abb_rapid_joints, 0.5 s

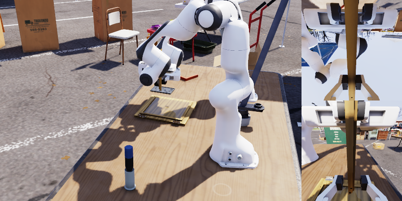R joints 8 19 11 139 107 79 20, 472 -21 202, 1 100 0, 100 -1 0, 32. L joints 27 3 -5 141 108 76 34, 471 8 306, 1 -100 -3, 100 1 1, 13. Camera 34 1705 901, 25 -87 -43, -96 -28 0
T_ROB_R: MoveAbsJ [8.4,18.7,11.2,138.9,106.5,79.4,20.5], vmax, fine, tool0;
T_ROB_R: g_MoveTo 31.6;
T_ROB_L: MoveAbsJ [27.2,2.5,-4.9,141.3,107.7,75.7,34.1], vmax, fine, tool0;
T_ROB_L: g_MoveTo 13.1;

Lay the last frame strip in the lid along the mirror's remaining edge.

T_ROB_R: MoveAbsJ [5.9,17.5,9.0,140.8,102.4,82.0,20.7], vmax, fine, tool0;
T_ROB_L: g_MoveTo 9.2;
